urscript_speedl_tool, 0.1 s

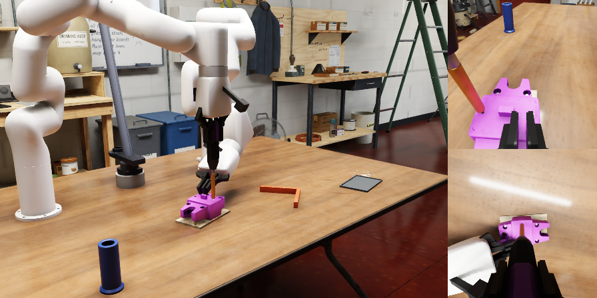R -32 226 1100, -2 100 0, -61 -2 -79, 32. L -60 395 1161, -45 45 -77, -86 2 51, 8. Camera 472, 0 24 97, 100 2 0

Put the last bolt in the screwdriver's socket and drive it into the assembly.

speedl(in_tool([-0.011, 0.007, 0.031, 0.00, 0.00, 0.00]), a=5) # right
rq_move(255) # right
speedl(in_tool([0.000, 0.000, 0.000, 0.00, 0.00, 0.00]), a=5) # left
rq_move(229) # left
